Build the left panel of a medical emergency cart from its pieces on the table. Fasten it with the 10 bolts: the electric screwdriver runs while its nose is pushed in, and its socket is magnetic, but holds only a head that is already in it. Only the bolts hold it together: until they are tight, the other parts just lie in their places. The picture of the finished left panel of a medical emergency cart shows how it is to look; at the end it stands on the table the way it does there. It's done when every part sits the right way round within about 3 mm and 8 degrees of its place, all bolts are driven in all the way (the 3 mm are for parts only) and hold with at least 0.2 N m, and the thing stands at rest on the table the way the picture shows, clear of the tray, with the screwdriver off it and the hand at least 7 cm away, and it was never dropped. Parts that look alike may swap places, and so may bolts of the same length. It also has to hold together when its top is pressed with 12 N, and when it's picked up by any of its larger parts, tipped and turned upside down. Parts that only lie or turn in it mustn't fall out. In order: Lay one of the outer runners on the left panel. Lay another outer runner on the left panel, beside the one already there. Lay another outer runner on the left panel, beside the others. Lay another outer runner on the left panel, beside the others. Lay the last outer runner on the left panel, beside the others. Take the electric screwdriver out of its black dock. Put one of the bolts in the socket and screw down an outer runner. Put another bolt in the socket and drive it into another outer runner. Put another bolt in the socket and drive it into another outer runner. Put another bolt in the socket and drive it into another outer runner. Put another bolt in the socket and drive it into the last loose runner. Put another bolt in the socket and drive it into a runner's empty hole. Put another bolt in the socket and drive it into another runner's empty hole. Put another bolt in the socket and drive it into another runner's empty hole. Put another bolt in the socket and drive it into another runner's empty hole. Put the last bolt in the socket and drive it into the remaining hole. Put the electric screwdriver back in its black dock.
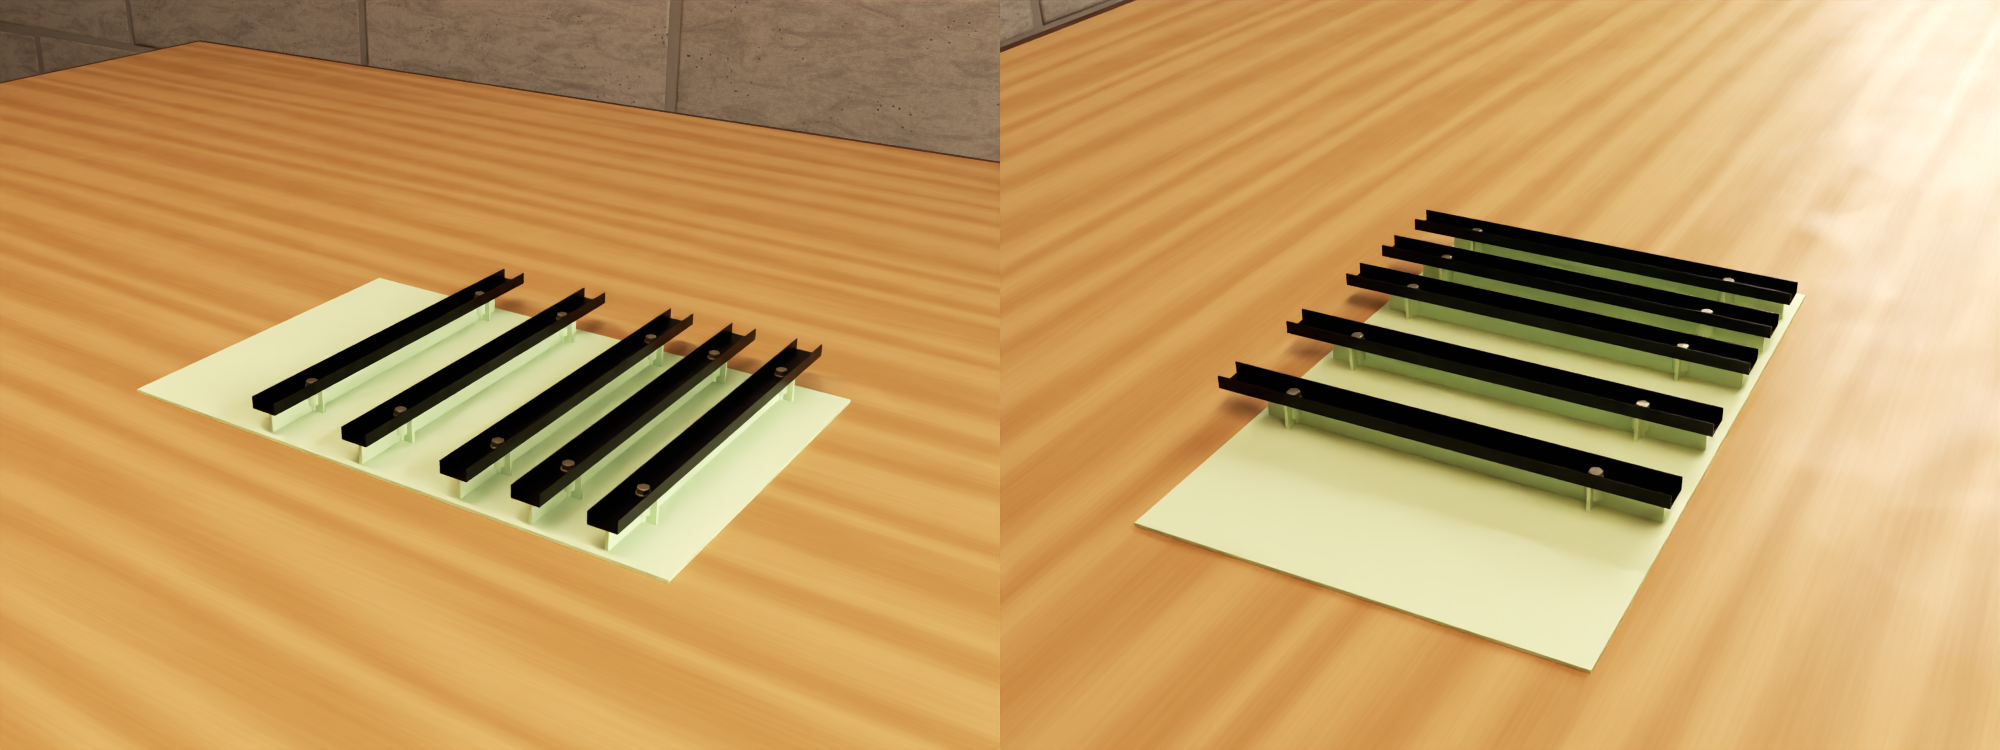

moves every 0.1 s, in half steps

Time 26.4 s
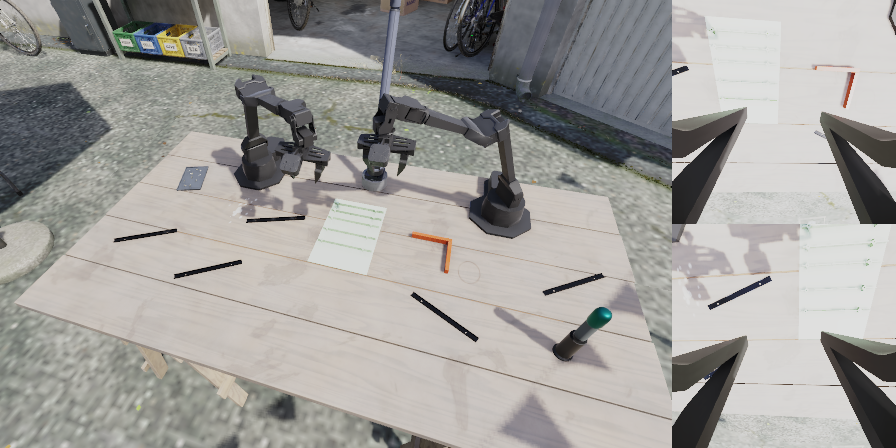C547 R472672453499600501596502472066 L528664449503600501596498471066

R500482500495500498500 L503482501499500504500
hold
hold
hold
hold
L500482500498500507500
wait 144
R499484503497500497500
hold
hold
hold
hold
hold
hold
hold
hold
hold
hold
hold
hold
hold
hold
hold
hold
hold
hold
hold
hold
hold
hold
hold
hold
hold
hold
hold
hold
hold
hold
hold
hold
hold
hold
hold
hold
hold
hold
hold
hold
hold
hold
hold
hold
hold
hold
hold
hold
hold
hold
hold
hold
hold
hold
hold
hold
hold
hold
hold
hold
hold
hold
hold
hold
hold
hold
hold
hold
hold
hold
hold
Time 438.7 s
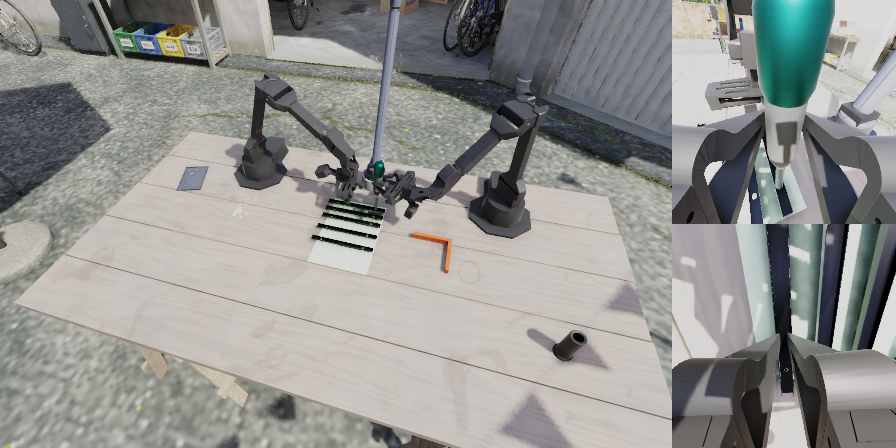C547 R505729489505600499469501405007 L525699482423527558560500580029

L499492509
L500494506
L501496504
L501496502499500503500
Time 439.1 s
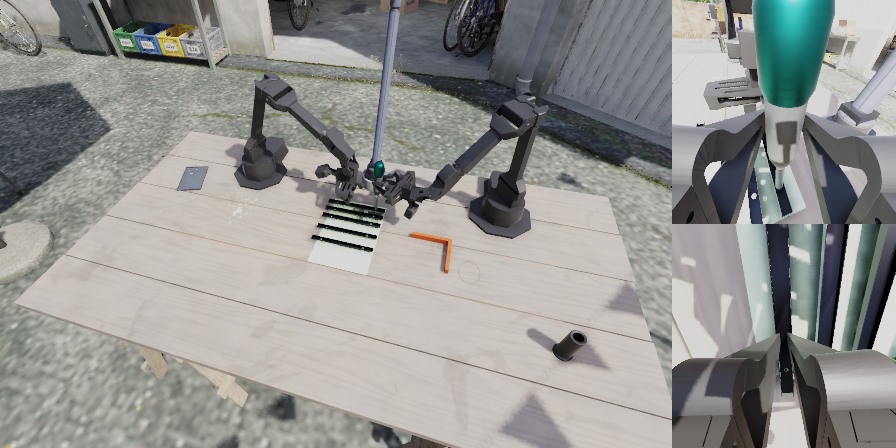C547 R505729489505600499469501405007 L525699482423527558560500580029

L500496500
L502500499498500501500
L501506497497500499500
L503510497
L503516497497500497500
L503518497496500495500
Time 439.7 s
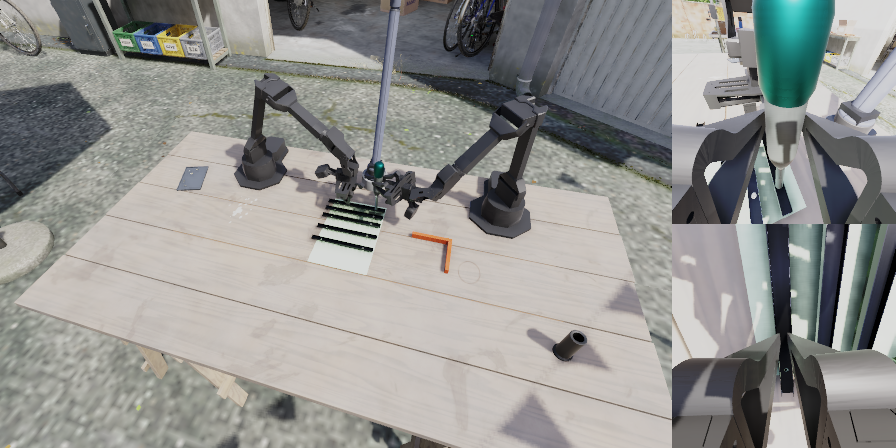C547 R505729489505600499469501405007 L525700482423527558560500580029

L505520496
hold
hold
L505518496
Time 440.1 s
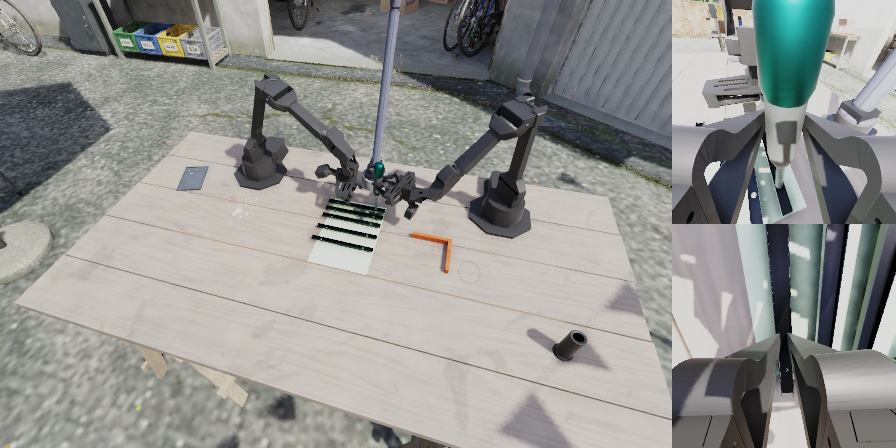C547 R505729489505600499469501405007 L525700482423528558560500580029

hold
hold
hold
hold
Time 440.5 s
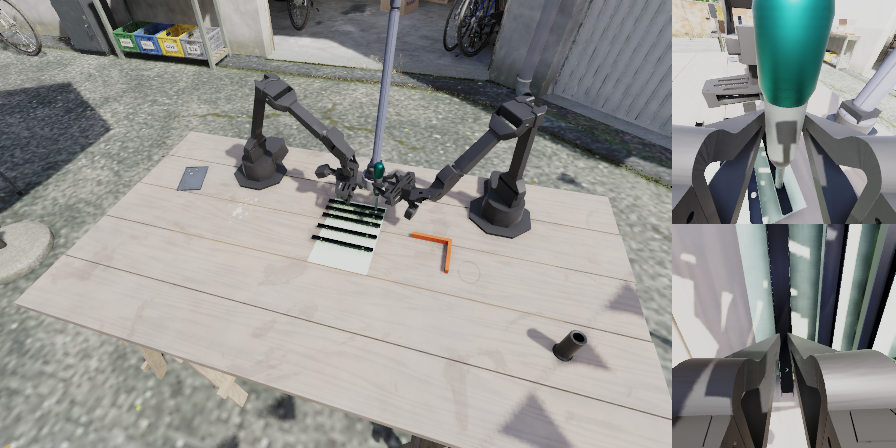C547 R505729489505600499469501405007 L525700482423528558560500580029

hold
hold
hold
hold
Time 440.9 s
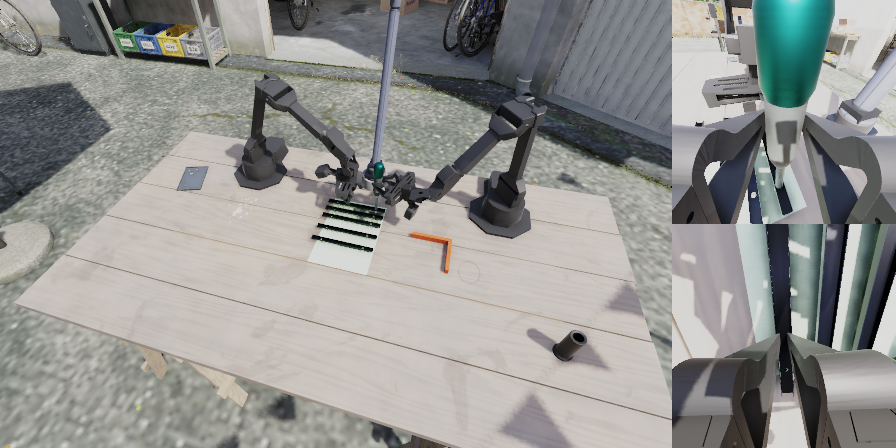C547 R505729489505600499469501405007 L525700482423528558560500580029

hold
hold
hold
hold
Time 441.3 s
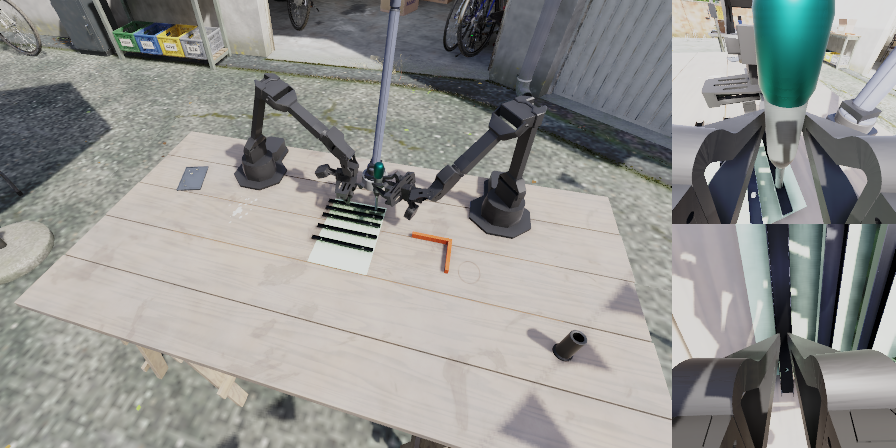C547 R505729489505600499469501405007 L525700482423528558560500580029

hold
hold
hold
hold
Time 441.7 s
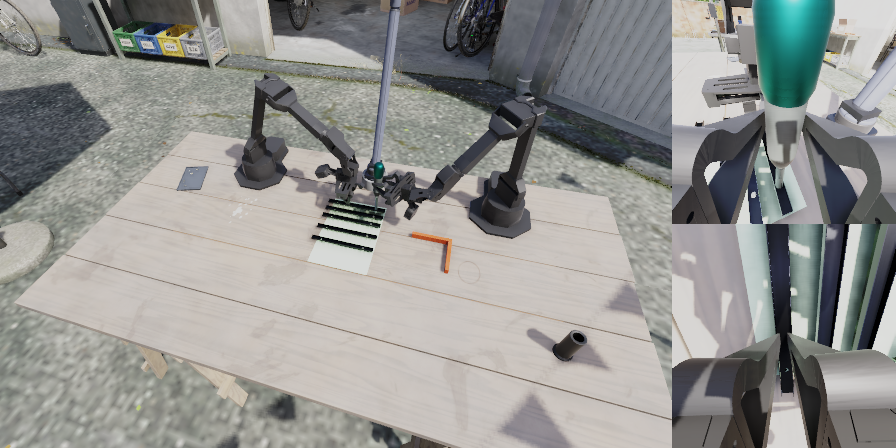C547 R505729489505600499469501405007 L525700482423528558560500580029

L501512496497500497500
hold
hold
hold
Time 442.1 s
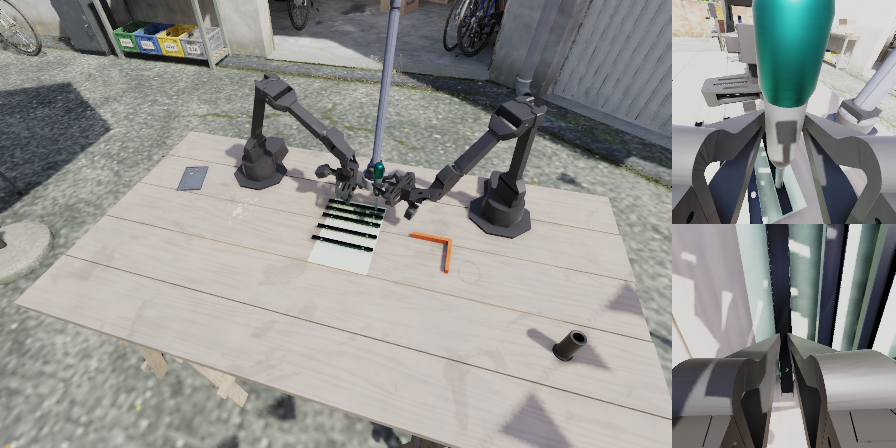C547 R505729489505600499469501405007 L525701482423528558560500580029

hold
hold
hold
hold
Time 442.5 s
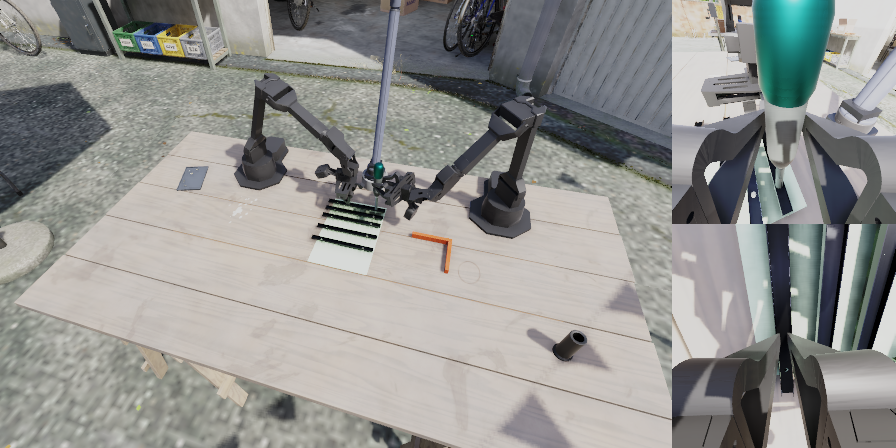C547 R505729489505600499469501405007 L525701482423528558560500580029

hold
L501512497
L503514497
L504516499
